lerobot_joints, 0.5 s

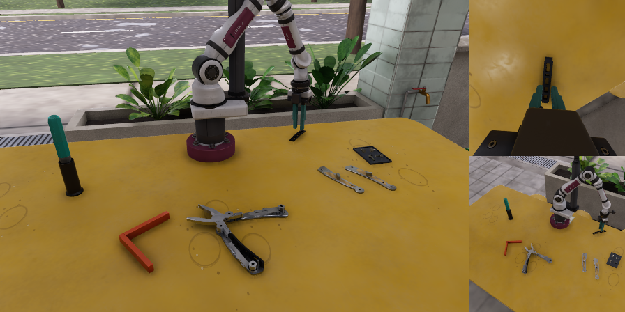R joints -104 35 118 -19 31 150, -69 347 41, 8 3 -100, -69 -72 -7, 17. Camera 1041 -95 548, -87 15 -48, 17 99 0
{"j1.pos": -104.3, "j2.pos": 34.9, "j3.pos": 117.9, "j4.pos": -18.7, "j5.pos": 31.3, "j6.pos": 149.6, "grip.pos": 21}

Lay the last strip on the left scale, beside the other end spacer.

{"j1.pos": -104.9, "j2.pos": 36.4, "j3.pos": 121.2, "j4.pos": -22.8, "j5.pos": 22.5, "j6.pos": 158.7, "grip.pos": 21}
